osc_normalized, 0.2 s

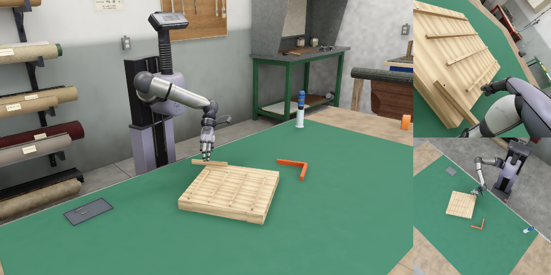R 495 -254 89, 0 0 -100, 35 -94 0, 81, tips 13 -10 104, 19 87 105, 5 86 105, -8 34 56. Base. Camera 1243 -1250 654, -56 74 -37, 81 59 -4

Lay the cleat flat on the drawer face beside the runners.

[0.000, 0.000, 0.000, 0.000, 0.000, 0.000, -0.99, 0.000, 0.000, 0.000, 0.000, 0.000, 0.000, 0.000, 0.000, 0.000, 0.000, 0.000, 0.000, 0.000, 0.000, 0.000]
